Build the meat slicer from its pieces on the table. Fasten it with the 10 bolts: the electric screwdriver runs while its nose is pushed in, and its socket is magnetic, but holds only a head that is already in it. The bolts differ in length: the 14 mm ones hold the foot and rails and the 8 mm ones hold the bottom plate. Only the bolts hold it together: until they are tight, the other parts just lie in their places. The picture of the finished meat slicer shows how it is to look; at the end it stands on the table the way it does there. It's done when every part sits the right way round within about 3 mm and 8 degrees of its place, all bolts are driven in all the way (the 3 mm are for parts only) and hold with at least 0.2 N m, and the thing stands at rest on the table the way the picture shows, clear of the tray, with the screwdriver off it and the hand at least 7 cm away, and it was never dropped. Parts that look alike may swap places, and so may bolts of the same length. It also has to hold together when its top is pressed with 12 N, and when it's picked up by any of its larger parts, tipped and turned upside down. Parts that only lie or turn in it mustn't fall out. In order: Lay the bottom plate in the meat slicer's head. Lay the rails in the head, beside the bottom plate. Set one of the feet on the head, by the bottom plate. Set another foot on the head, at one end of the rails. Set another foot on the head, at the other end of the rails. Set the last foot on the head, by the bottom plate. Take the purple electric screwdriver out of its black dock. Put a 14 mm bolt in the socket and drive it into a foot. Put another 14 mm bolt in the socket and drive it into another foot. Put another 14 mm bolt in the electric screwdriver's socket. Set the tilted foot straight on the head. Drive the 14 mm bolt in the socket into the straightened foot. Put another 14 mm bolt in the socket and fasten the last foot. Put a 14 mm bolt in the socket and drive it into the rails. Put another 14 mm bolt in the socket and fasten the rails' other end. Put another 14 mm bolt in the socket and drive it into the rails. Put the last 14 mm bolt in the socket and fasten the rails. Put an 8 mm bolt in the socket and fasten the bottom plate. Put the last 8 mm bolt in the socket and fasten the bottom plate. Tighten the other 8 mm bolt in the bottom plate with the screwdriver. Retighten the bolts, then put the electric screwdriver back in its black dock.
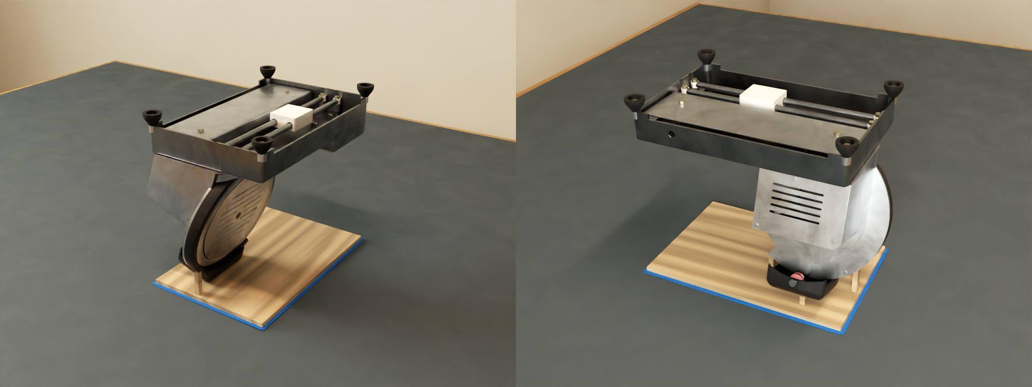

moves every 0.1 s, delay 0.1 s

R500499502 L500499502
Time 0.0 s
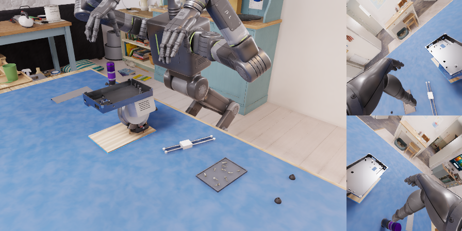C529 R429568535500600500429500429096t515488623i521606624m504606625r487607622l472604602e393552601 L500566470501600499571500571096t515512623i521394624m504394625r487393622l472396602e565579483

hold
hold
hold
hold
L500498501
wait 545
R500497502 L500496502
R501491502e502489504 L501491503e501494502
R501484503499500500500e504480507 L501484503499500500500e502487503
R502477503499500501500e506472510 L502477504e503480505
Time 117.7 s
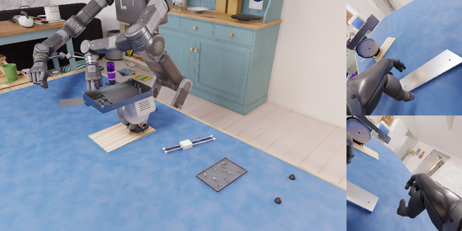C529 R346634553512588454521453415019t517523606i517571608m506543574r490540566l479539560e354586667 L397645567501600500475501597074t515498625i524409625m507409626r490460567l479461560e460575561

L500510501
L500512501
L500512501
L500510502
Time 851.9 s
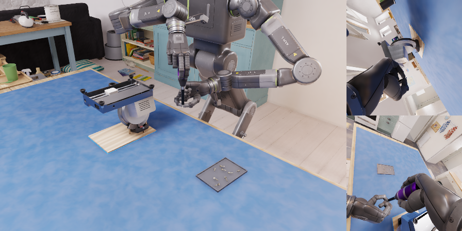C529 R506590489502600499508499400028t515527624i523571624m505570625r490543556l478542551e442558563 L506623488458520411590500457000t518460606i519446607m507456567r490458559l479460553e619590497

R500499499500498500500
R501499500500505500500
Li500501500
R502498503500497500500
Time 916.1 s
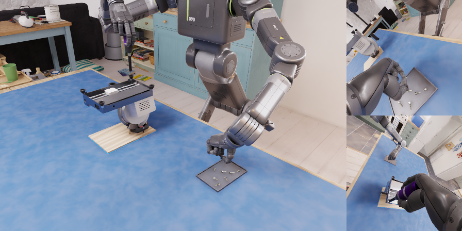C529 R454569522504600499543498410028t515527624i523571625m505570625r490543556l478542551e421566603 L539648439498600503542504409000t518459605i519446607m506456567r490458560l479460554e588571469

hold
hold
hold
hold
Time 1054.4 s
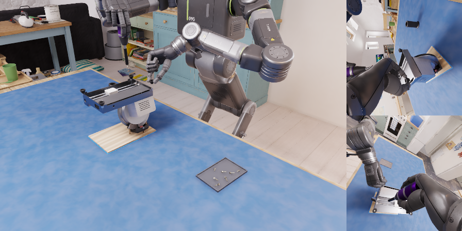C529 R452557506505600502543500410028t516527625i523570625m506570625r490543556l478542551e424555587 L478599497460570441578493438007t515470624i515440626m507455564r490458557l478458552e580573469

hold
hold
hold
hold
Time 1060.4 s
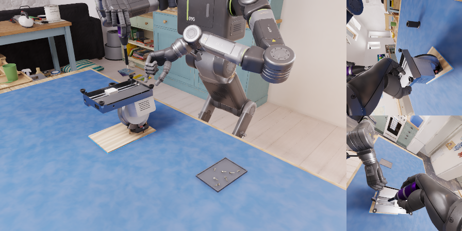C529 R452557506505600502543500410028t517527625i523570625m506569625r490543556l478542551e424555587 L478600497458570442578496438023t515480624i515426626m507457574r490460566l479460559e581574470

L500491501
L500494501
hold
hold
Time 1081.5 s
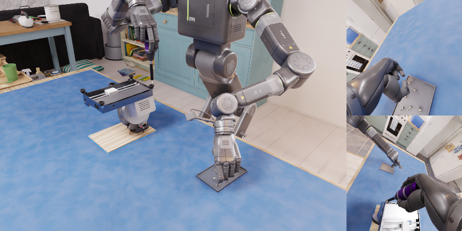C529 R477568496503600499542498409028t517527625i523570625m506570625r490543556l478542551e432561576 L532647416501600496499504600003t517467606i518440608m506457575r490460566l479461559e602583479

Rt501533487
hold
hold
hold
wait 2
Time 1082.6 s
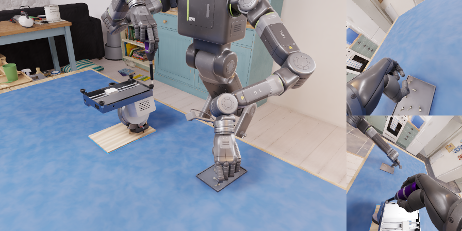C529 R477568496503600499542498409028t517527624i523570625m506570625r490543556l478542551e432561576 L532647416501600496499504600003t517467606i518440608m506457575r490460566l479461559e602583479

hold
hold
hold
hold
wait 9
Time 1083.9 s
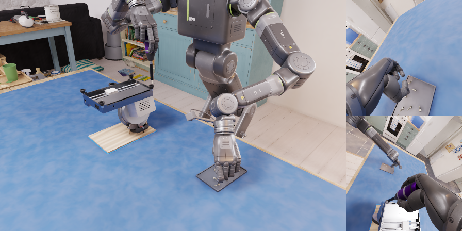C529 R477568496503600499542498409028t517527624i523570625m506570625r490543556l478542551e432561576 L532647416501600496499504600003t517467606i518440608m506457575r490460566l479461559e602583479

hold
hold
hold
hold
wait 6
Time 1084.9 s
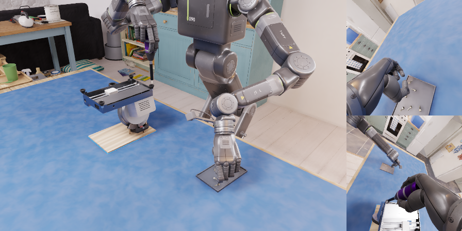C529 R477568496503600499542498409028t517527624i523570625m506570625r490543556l478542551e432561576 L532647416501600496499504600003t517467606i518440608m506457575r490460566l479461559e602583479

hold
hold
hold
hold
hold
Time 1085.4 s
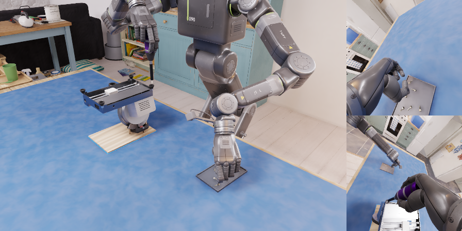C529 R477568496503600499542498409028t517527624i523570625m506570625r490543556l478542551e432561576 L532647416501600496499504600003t517467606i518440608m506457575r490460566l479461559e602583479

hold
hold
hold
hold
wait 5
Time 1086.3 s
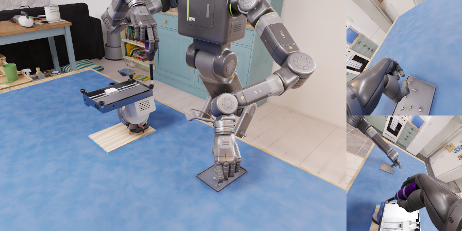C529 R477568496503600499542498409028t517527624i523570625m506570625r490543556l478542551e432561576 L532647416501600496499504600003t517467606i518440608m506457575r490460566l479461559e602583479

hold
hold
hold
hold
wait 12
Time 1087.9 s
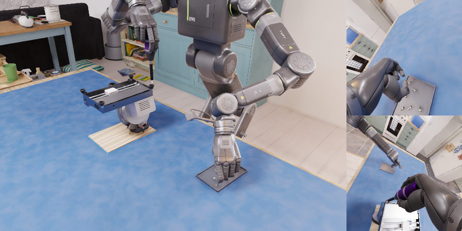C529 R477568496503600499542498409028t517527624i523570625m506570625r490543556l478542551e432561576 L532647416501600496499504600003t517467606i518440608m506457575r490460566l479461559e602583479

hold
hold
hold
hold
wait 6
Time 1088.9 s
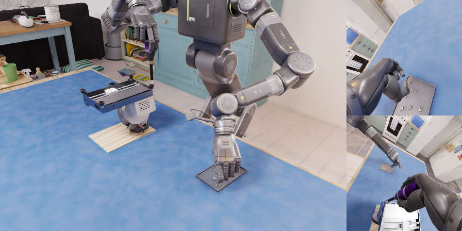C529 R477568496503600499542498409028t517527624i523570625m506570625r490543556l478542551e432561576 L532647416501600496499504600003t517467606i518440608m506457575r490460566l479461559e602583479

hold
hold
hold
hold
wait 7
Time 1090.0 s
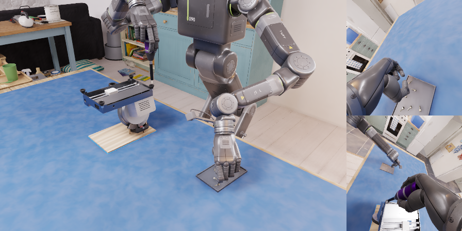C529 R477568496503600499542498409028t517527624i523570625m506570625r490543556l478542551e432561576 L532647416501600496499504600003t517467606i518440608m506457575r490460566l479461559e602583479

hold
hold
R500499502
R499501502500499500500
R499503502
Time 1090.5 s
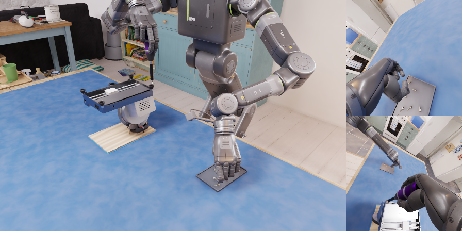C529 R477568496503600499543498410028t517527624i523570625m506570625r490543556l478542551e432561576 L532647416501600496499504600003t517467606i518440608m506457575r490460566l479461559e602583479

R499502502
R500501502
hold
R500499502
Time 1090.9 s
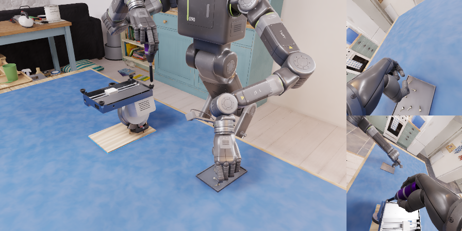C529 R476570496503600499543498410028t517527624i523570625m506570625r490543556l478542551e432562576 L532647416501600496499504600003t517467606i518440608m506457575r490460566l479461559e602583479

R500499502
hold
hold
R500498501
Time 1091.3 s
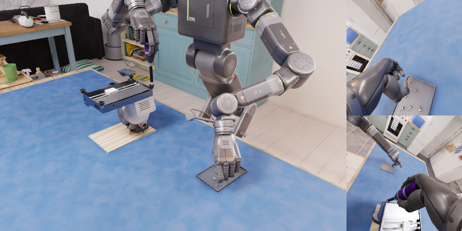C529 R476570496503600499543498410028t517527624i523570625m506570625r490543556l478542551e432562577 L532647416501600496499504600003t517467606i518440608m506457575r490460566l479461559e602583479

hold
R500499501t503533487
hold
R500499502i498483495
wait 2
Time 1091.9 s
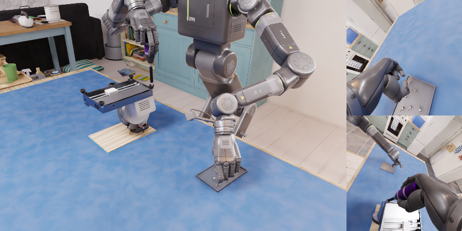C529 R476571496503600499543498410028t517527624i524570625m506570625r490543556l478542551e432562577 L532647416501600496499504600003t517467606i518440608m506457575r490460566l479461559e602583479

R500498502
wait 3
Re504504498
hold
hold
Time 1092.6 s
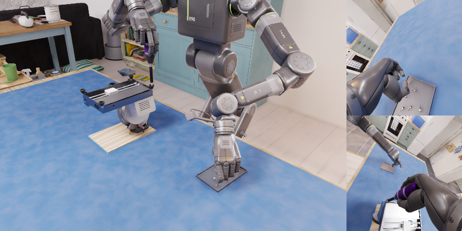C529 R476571496503600499543498410028t517527624i524570625m506570625r490543556l478542551e432563577 L532647416501600496499504600003t517467606i518440608m506457575r490460566l479461559e601583479

hold
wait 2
R500499502
hold
hold
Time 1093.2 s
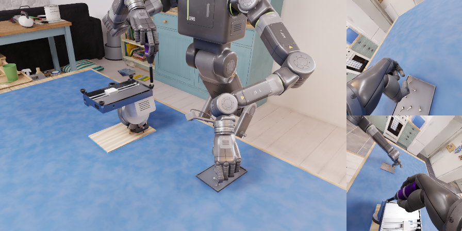C529 R476571496503600499543498410028t517527624i524570625m506570625r490543556l478542551e433564576 L532647416501600496499504600003t517467606i518440608m506457575r490460566l479461559e601582479

R500498501
hold
hold
R500499502
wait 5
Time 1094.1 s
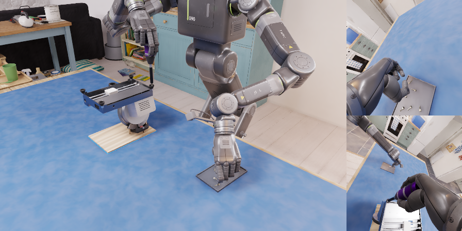C529 R476571496503600499543498410028t517527624i524570625m506570625r490543556l478542551e433564577 L532647416501600496499504600003t517467606i518440608m506457575r490460566l479461559e601582479

Rm500485495
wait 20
Rt503532487
R500497501
R500496501
R500495501
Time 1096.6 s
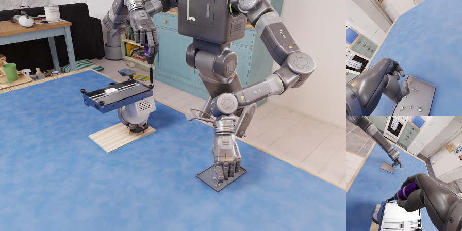C529 R476571496503600499543498410028t517527624i524570625m506570625r490543556l478542551e433564577 L532647416501600496499504600003t517467606i518440608m506457575r490460566l479461559e601582479

R500497501
hold
R500499502t502532487
hold
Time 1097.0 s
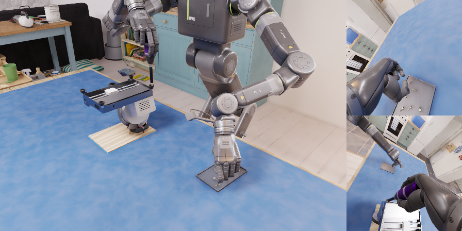C529 R476571496503600499543498410028t518527624i524570625m506570625r490543556l478542551e433564576 L532647416501600496499504600003t517467606i518440608m506457575r490460566l479461559e601582479

R500499502m499485494
hold
R500499502
R500499502
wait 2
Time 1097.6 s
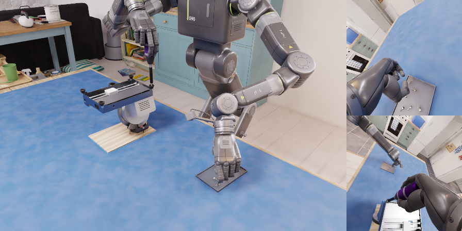C529 R476571496503600499543498410028t518527624i524571625m505569625r490543556l478542551e433564577 L532647416501600496499504600003t517467606i518440608m506457575r490460566l479461559e601582479

hold
Rt501532487m501485494
R500499501
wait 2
R500499502t502532488
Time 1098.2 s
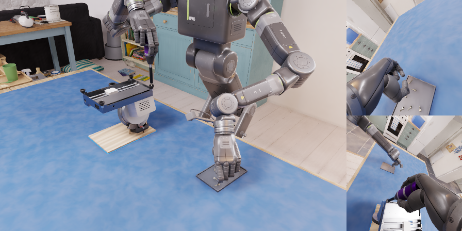C529 R476571496503600499543498410028t517527624i524570625m506570625r490543556l478542551e433564577 L532647416501600496499504600003t517467606i518440608m506457575r490460566l479461559e601582479

Re504506497
hold
hold
hold
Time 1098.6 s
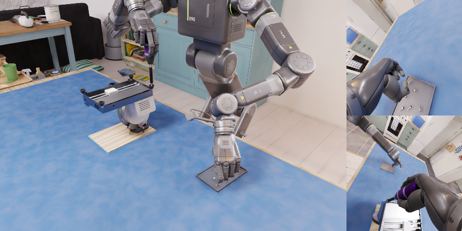C529 R476571496503600499543498410028t517527624i524570625m506570625r490543556l478542551e434566576 L532647416501600496499504600003t517467606i518440608m506457575r490460566l479461559e601583479

hold
hold
hold
hold
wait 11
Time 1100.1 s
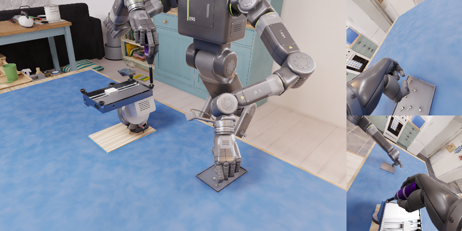C529 R476571496503600499543498410028t517527624i524570625m506570625r490543556l478542551e434566576 L532647416501600496499504600003t517467606i518440608m506457575r490460566l479461559e601583479

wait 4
R500498502
R500496502
R500495502
R500496501
R500498501
hold
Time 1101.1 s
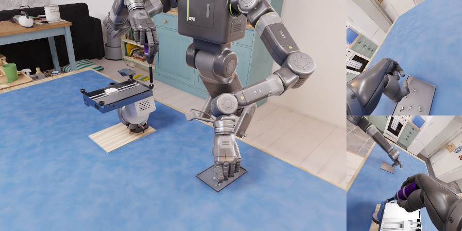C529 R476571496503600499543498410028t517527625i524570625m506570625r490543556l478542551e434565576 L532647416501600496499504600003t517467606i518440608m506457575r490460566l479461559e601583479

R500499502
hold
R500499502
hold
hold
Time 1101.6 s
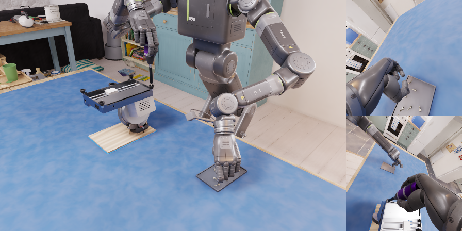C529 R476571496503600499543498410028t517527625i524570625m506570625r490543556l478542551e434565576 L532647416501600496499504600003t517467606i518440608m506457575r490460566l479461559e601583479

R500499502
Rt503532487
hold
hold
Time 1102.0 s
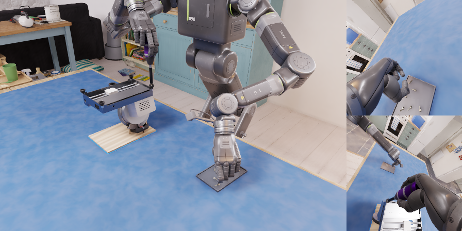C529 R476572496503600499543498410028t517527624i524570625m506570625r490543556l478542551e434566576 L532647416501600496499504600003t517467606i518440608m506457575r490460566l479461559e601583479

hold
hold
hold
hold
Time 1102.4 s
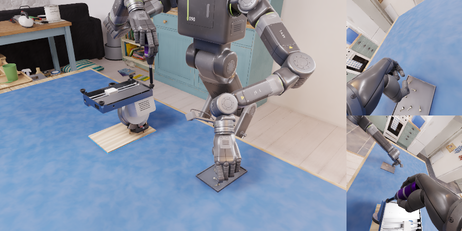C529 R476572496503600499543498410028t517527624i524570625m506570625r490543556l478542551e434566576 L532647416501600496499504600003t517467606i518440608m506457575r490460566l479461559e601583479

hold
hold
hold
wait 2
R500498501
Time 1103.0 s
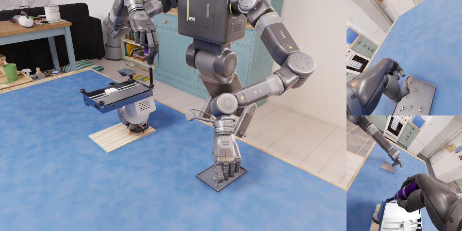C529 R476572496503600499543498410028t517527624i524570625m506570625r490543556l478542551e434566576 L532647416501600496499504600003t517467606i518440608m506457575r490460566l479461559e601583479

R500499501
hold
R500500502t502532487
R500500502
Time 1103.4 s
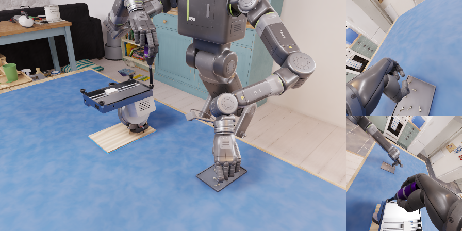C529 R476572496503600499543498410028t517527624i524570625m506570625r490543556l478542551e434566576 L532647416501600496499504600003t517467606i518440608m506457575r490460566l479461559e601583479

hold
hold
hold
R500499502
hold
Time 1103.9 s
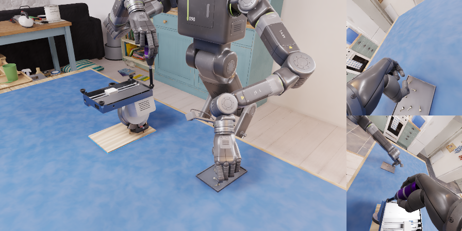C529 R476572496503600499543498410028t517527624i524570625m506570625r490543556l478542551e434566576 L532647416501600496499504600003t517467606i518440608m506457575r490460566l479461559e601583479

hold
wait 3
Rt501532488
hold
Re504504497
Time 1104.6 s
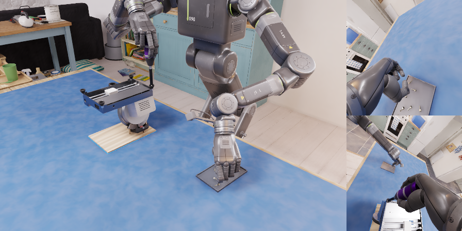C529 R476573496503600499543498410028t517527624i524570625m506570625r490543556l478542551e434566576 L532647416501600496499504600003t517467606i518440608m506457575r490460566l479461559e601583479

hold
hold
hold
Rt502532487
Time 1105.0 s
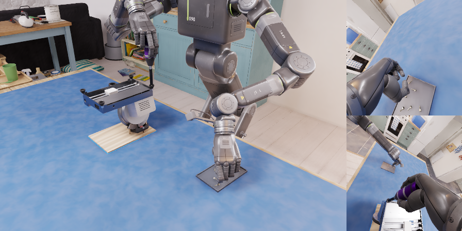C529 R476573496503600499543498410028t517527624i524570625m506570625r490543556l478542551e435568576 L532647416501600496499504600003t517467606i518440608m506457575r490460566l479461559e601583479

R500498501
R500499501
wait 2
R500498502t503532488
hold
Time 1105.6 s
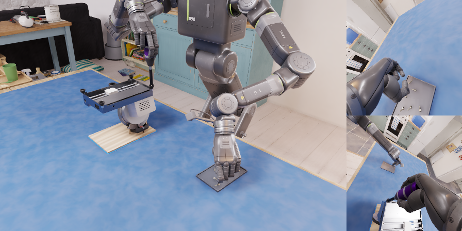C529 R476573496503600499543498410028t517527624i524570625m506570625r490543556l478542551e435568576 L532647416501600496499504600003t517467606i518440608m506457575r490460566l479461559e601583479

R500499502
hold
hold
hold
hold
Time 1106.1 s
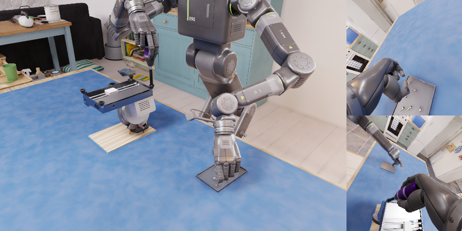C529 R476573496503600499543498410028t517527625i524570625m506570625r490543556l478542551e435568576 L532647416501600496499504600003t517467606i518440608m506457575r490460566l479461559e601583479

hold
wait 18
R502499501
R503498502
hold
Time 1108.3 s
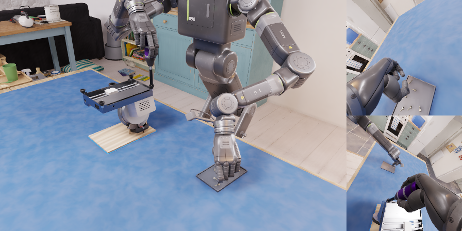C529 R476573496503600499543498410028t517527624i524570625m506570625r490543556l478542551e435568576 L532647416501600496499504600003t517467606i518440608m506457575r490460566l479461559e601583479

R500498503
R498498503
R498498502
R498499501
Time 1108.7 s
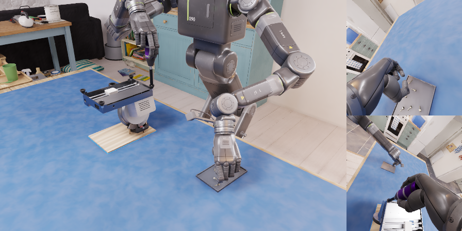C529 R476573496503600499543498410028t517527625i524570625m506570625r490543556l478542551e435568576 L532647416501600496499504600003t517467606i518440608m506457575r490460566l479461559e601583479

R499498499
R500498499
R501499499
R502498501t502532487
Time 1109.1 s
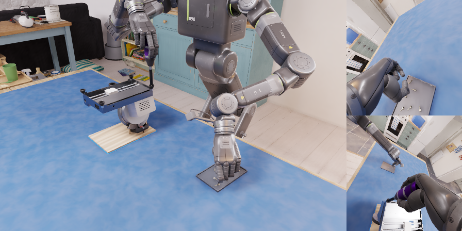C529 R476573496503600499543498410028t517527625i524570625m506570625r490543556l478542551e435568576 L532647416501600496499504600003t517467606i518440608m506457575r490460566l479461559e601583479

R502498502
R502499503
R502499503t502532488
R500498504
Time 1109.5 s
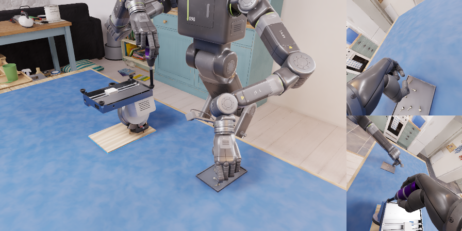C529 R477573496503600499543498410028t517527624i524570625m506570625r490543556l478542551e435568576 L532647416501600496499504600003t517467606i518440608m506457575r490460566l479461559e601583479

R499498504
R498499503
R497498502
R497498501
